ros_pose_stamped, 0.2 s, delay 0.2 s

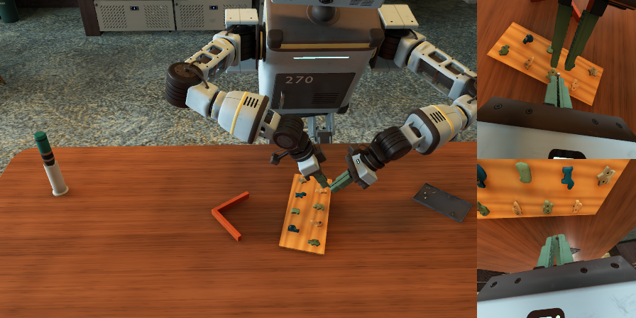R 480 -20 106, 0 54 -84, -100 0 0, 12. L 480 16 81, 0 -66 -75, -100 0 0, 2. Base. Camera 1353 -278 893, -78 1 -63, 2 100 0
right_pose: {position: {x: 0.4803, y: -0.0200, z: 0.1059}, orientation: {x: -0.678, y: 0.679, z: 0.200, w: 0.200}}
right_gripper: {position: 0.0122}
left_pose: {position: {x: 0.4800, y: 0.0159, z: 0.0808}, orientation: {x: 0.662, y: -0.662, z: 0.247, w: 0.249}}
left_gripper: {position: 0.0018}
base: {forward: 0.0000, left: 0.0000, turn_left: 0.000}

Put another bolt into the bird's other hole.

right_pose: {position: {x: 0.4801, y: -0.0140, z: 0.0933}, orientation: {x: -0.676, y: 0.678, z: 0.208, w: 0.202}}
left_gripper: {position: 0.0000}
